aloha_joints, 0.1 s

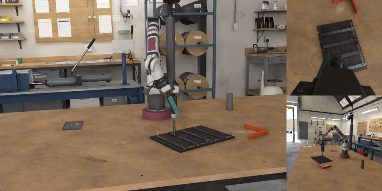R joints 14 35 100 10 67 -144, 398 -1 123, -3 42 -91, 100 5 -1, 27. Camera 1698 -378 447, -97 17 -18, 18 98 -3
[0.250, 0.613, 1.737, 0.181, 1.170, -2.508, 0.34]

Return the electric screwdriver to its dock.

[0.249, 0.608, 1.740, 0.176, 1.173, -2.521, 0.00]
